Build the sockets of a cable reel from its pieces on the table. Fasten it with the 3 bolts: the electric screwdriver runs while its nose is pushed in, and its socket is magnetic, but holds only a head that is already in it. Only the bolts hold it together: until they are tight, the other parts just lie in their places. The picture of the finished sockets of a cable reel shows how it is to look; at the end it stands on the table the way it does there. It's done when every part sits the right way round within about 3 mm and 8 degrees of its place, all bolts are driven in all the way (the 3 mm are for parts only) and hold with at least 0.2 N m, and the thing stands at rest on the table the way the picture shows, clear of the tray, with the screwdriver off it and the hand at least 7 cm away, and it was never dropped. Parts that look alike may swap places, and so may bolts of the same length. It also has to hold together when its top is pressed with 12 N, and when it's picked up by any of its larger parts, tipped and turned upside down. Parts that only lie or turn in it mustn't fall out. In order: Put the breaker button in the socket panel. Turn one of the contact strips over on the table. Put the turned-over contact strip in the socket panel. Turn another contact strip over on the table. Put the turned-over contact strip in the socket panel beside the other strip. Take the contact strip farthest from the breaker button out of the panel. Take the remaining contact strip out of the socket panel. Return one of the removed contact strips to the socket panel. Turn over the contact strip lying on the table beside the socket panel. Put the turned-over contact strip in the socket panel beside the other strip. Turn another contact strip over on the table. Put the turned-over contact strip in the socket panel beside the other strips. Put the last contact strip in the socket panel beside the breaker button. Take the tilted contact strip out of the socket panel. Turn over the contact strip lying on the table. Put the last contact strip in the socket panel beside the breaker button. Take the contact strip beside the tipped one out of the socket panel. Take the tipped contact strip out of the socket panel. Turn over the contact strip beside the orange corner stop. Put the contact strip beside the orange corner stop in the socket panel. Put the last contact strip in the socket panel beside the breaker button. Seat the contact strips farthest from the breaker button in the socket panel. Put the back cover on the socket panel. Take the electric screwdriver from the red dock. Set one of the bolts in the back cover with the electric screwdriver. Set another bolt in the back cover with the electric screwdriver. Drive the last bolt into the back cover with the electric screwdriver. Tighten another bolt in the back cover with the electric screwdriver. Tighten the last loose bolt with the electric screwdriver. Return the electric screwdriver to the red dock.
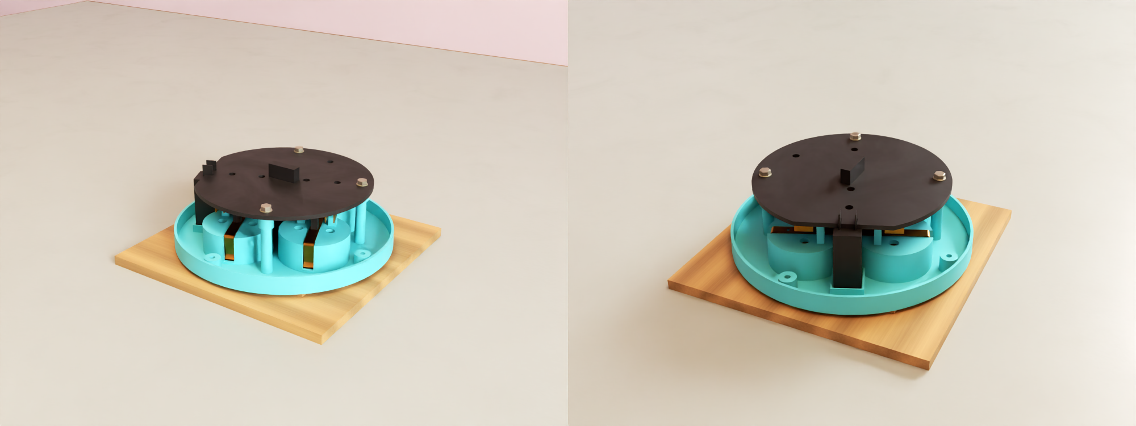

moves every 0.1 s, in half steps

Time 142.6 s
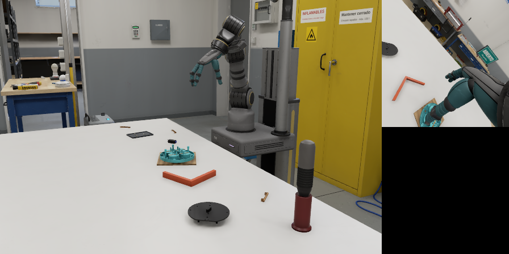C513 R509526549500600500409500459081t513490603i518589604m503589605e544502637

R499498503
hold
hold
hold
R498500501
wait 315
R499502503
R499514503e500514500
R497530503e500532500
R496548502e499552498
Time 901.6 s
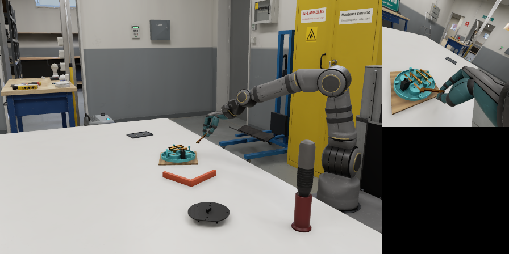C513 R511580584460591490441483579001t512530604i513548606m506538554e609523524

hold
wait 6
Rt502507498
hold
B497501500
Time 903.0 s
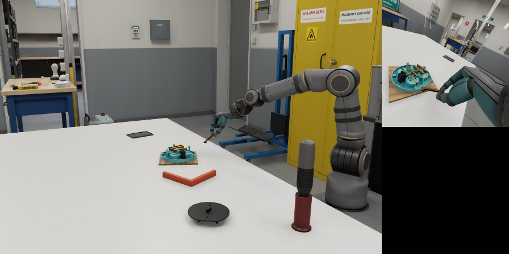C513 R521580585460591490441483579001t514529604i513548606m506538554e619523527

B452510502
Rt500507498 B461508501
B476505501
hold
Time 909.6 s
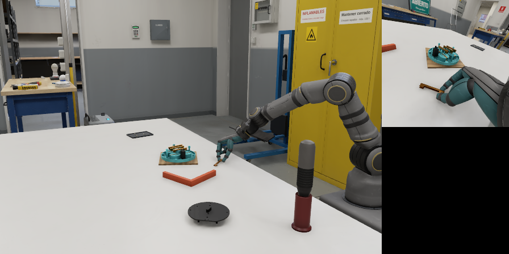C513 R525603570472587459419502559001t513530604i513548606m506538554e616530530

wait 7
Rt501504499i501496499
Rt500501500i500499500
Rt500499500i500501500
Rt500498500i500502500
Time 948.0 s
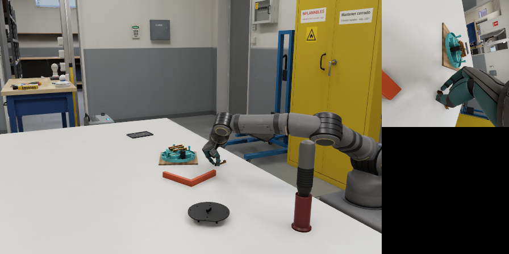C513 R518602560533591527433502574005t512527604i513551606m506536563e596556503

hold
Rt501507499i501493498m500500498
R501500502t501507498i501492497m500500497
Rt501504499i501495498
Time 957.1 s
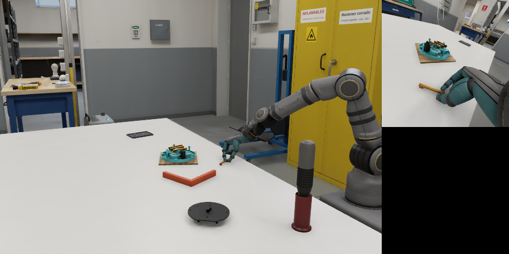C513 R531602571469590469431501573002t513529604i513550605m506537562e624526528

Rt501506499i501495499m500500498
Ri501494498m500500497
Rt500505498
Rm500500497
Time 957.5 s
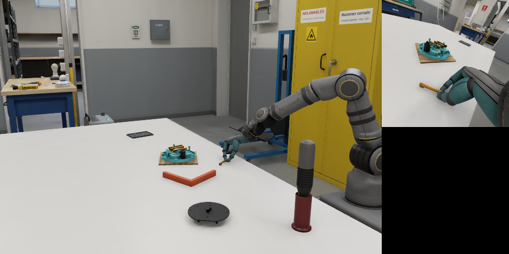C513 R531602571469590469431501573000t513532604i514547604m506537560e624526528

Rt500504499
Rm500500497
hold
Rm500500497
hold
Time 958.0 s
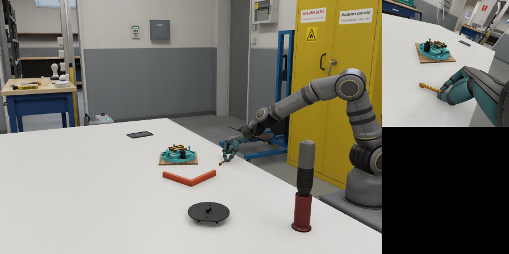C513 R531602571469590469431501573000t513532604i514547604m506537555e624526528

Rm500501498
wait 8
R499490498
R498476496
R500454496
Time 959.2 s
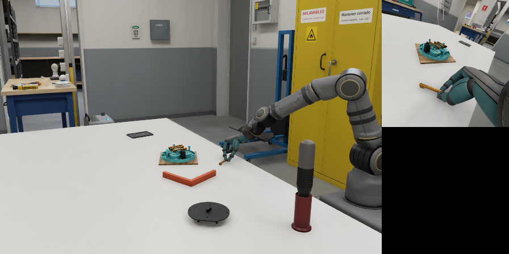C513 R531601570469590469431501573000t513532604i514547604m506538554e624526528

R501432497
R502420499
R503418501
R501428502
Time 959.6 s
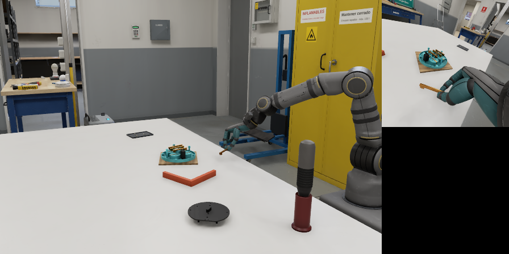C513 R531589570469590469431501573000t513532604i514547604m506538554e629524528

R501444502
R498464501
R498482501
R498492501
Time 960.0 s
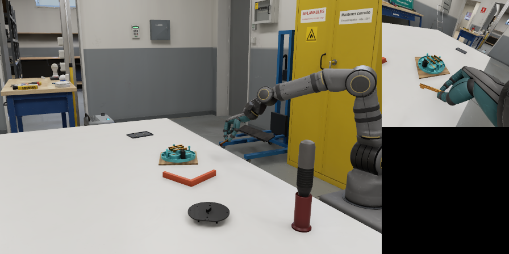C513 R531582570469590469431501573000t513532604i514547604m506538554e632523528

hold
hold
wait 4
Rt501504498
hold
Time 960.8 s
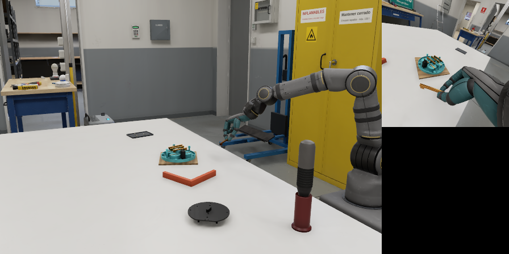C513 R531582570469590469431501573000t513532604i514547604m506538554e632523529

Rt501504499
hold
hold
hold
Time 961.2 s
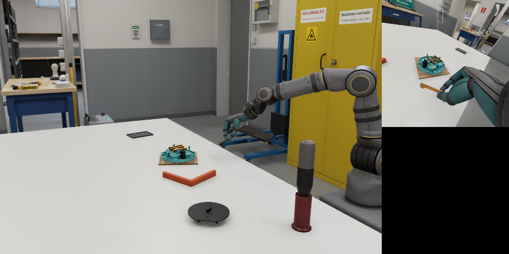C513 R531582570469590469431501573000t513532604i514547604m506538554e632523529

hold
hold
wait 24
Rt500504498
hold
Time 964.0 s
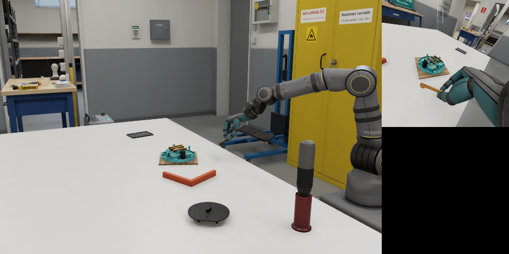C513 R531582570469590469431501573000t513532603i514547604m506538554e632523529

hold
Rt500504499
hold
hold
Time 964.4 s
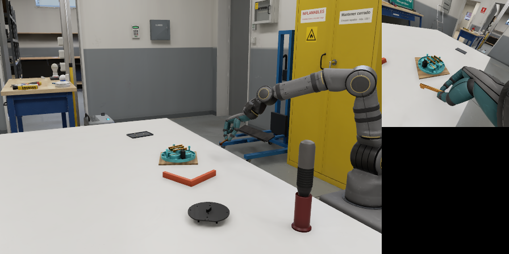C513 R531582570469590469431501573000t513532603i514547604m506538554e632523529

hold
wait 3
B502499500
B509493500
B521484500
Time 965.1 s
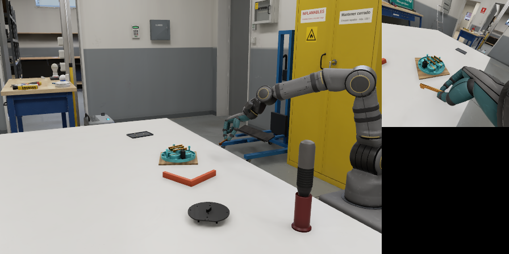C513 R530581571469590469431501573000t513532604i514547604m506538554e630523529

B533475499
B542470499
B545468499
B543469499
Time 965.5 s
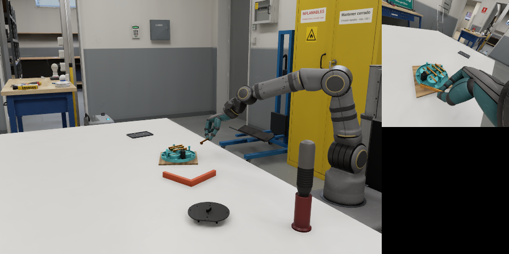C513 R510582575469590469431501573000t513532603i514547604m506538554e611523533

B535474499
B524482500
B511492500
hold
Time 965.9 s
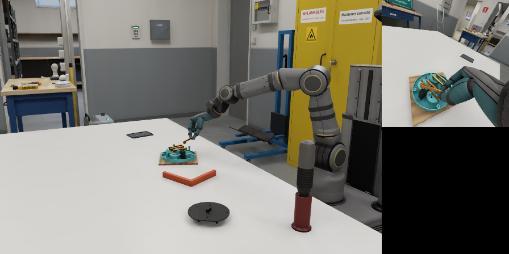C513 R497582578469590469432501573000t513532603i514547604m506538554e598523536

hold
hold
hold
hold
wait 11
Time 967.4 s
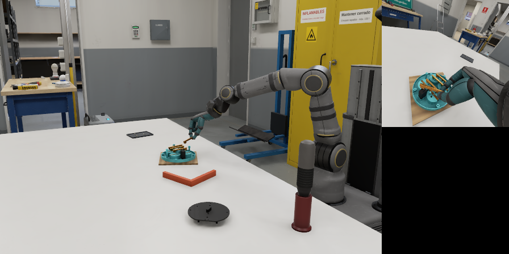C513 R498582578469590469432501573000t513532603i514547604m506538554e598523536

R495500498502506499500
R489502494503516497500
R479506491507530495500
R473508492510542494500
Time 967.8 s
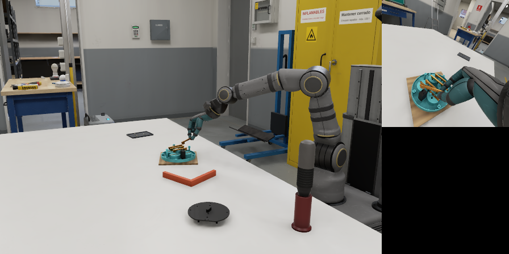C513 R496582578468591474440501580000t513532603i514547604m506538554e597524534

R470514490515548494500
R475520491515546494500i500497500
R482524492511538495500
R490522496507526497500
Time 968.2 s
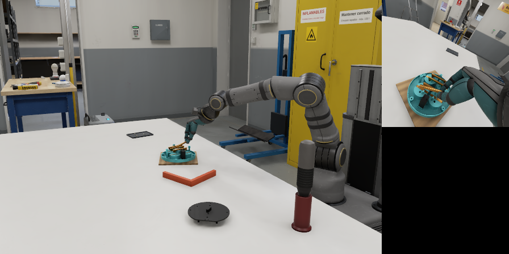C513 R492586577466594489461496592000t513533603i513548605m506538554e588529520

R495516498504516498500t501505499i501495499
Ri501495498
Ri501494498
Rt500506498
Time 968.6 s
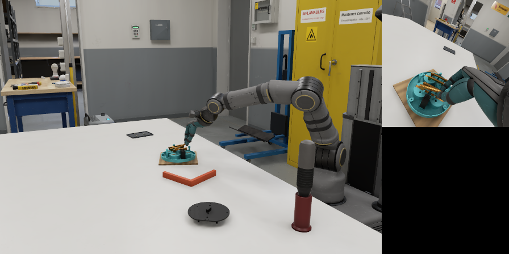C513 R492587577466594492466495594000t513533604i514547605m506538554e585532516

hold
hold
hold
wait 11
Rt501505498
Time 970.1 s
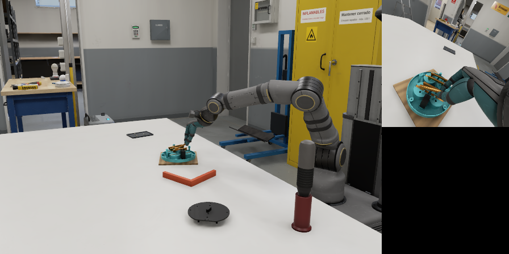C513 R492587577466594492465495594000t513533604i514547605m506538554e585532516

hold
hold
hold
Rt500505499
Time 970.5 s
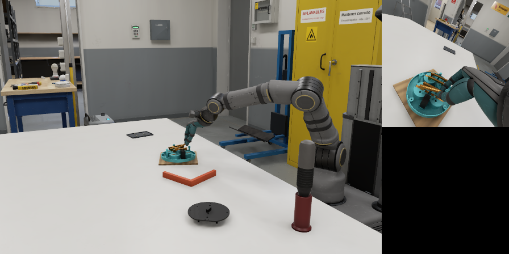C513 R492587577466594492465495594000t513533604i514547605m506538554e585532516

hold
hold
hold
hold
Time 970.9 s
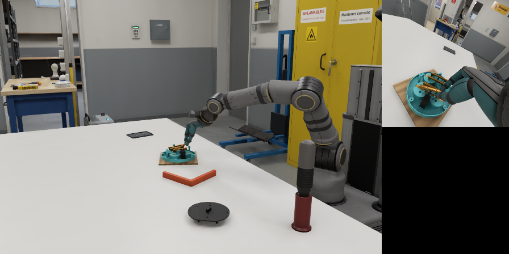C513 R492587577466594492465495594000t513533604i514547605m506538554e585532516

hold
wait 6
R500502500e506494510
Re513484527
Re520478544
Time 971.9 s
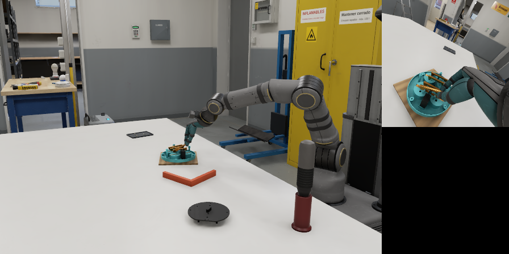C513 R492588577466594492466495594000t513533604i514547605m506538554e586531518

Re521476552
Re521480552
Re518482551
Re517486547
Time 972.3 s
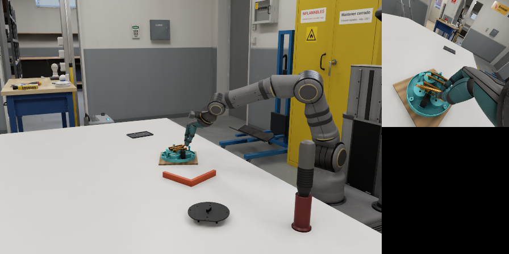C513 R492588577466594492466495594000t513533604i514547605m506538554e589527526

Re515488543
Re512492536
hold
hold
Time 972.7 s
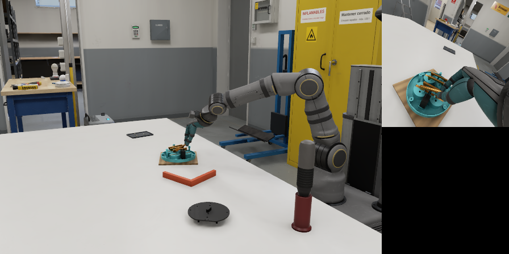C513 R492587577466594492465495594000t513533604i514547605m506538554e591526532

Ri501494498
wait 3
Rt501506498
hold
hold
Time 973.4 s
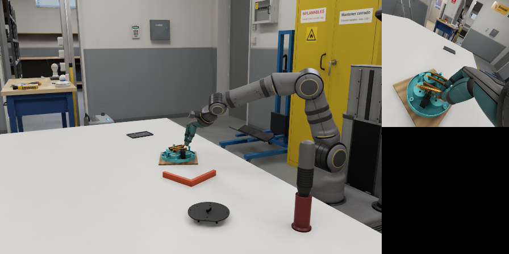C513 R492587577466594492465495594000t513533604i514547605m506538554e591526533

hold
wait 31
R500500500499500503500t501505498
R500508500496500510500
R500516500492500518500
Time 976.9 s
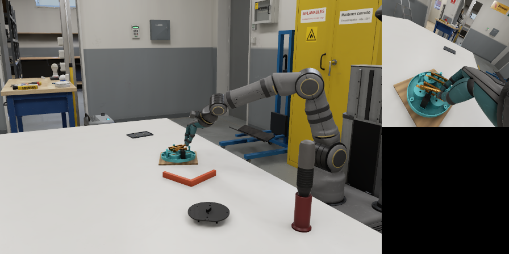C513 R492588577463593491466496594000t513533604i514547605m506538554e592526533

R500520500493502520500
R502520499495502515500
R500516500500502504500
R499512498501500497500
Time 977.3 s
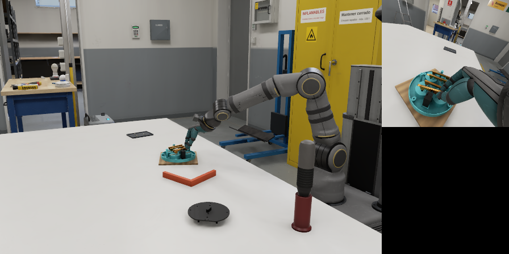C513 R492591576457589489467495594000t513533604i514547605m506538554e593525533

R497508499502500495500
hold
hold
hold
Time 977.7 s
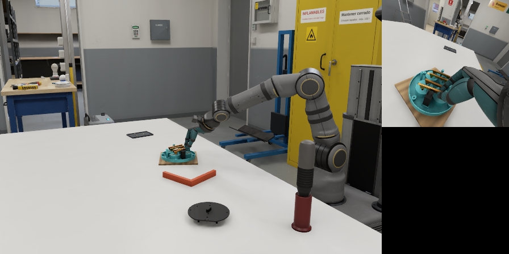C513 R492592576458590490467495594000t513533604i514547605m506538554e592526532

hold
hold
Rt500505499
hold
hold
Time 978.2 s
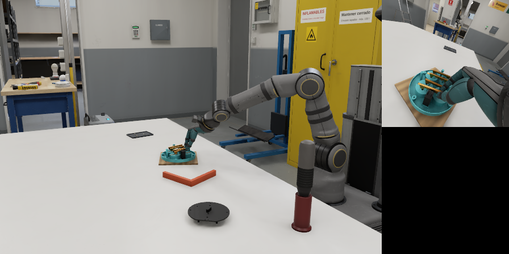C513 R492592576458590490467495594000t513532604i514547605m506538554e592526532

hold
hold
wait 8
Rt501506498
hold
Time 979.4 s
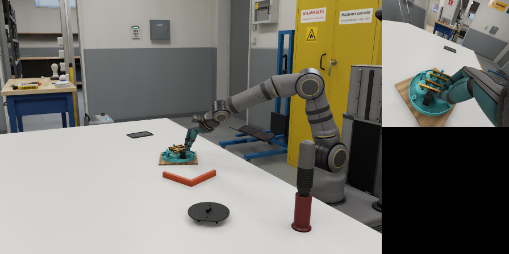C513 R492592576458590490467495594000t513533604i514547605m506538554e592526532

hold
hold
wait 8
R501498502504498505500
R501498502511494511500
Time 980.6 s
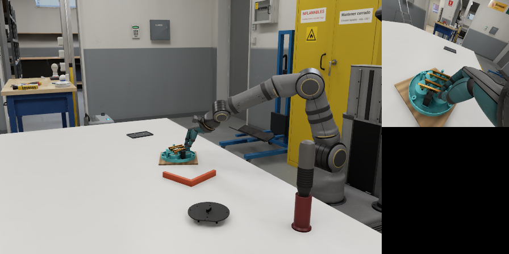C513 R492592577457590491466494594000t513533604i514547605m506538554e592526532

R502500499519490516500
R500502496528486517500
R500504494533484512500e497508445
R499504492536486509500
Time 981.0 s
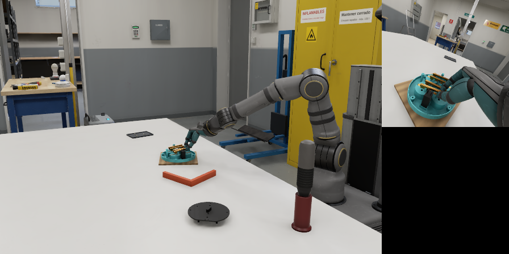C513 R492592577450587501460476589000t513533604i514547605m506538554e593526527

R500500494529490503500t500505498
R500498494520494496500e495510465
R499496498510500494500
R500498500506506493500
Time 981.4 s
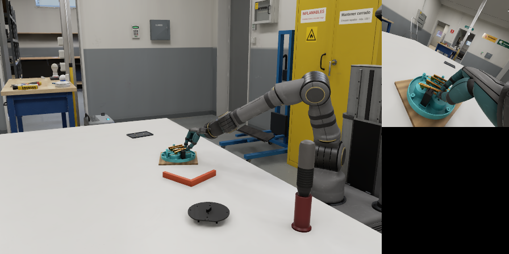C513 R492592576451587509458467584000t513533604i514547605m506538554e592528519

R500500500505512496500
R500500500504514498500
R498500501504516498500
R499502498502516499500
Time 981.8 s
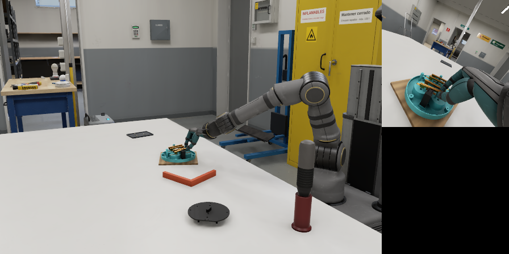C513 R492592576453587515464465587000t513533604i514547605m506538554e591528520

R500502500501516497500
R498502501496514495500
R499500503491514493500
R497500503483512490500
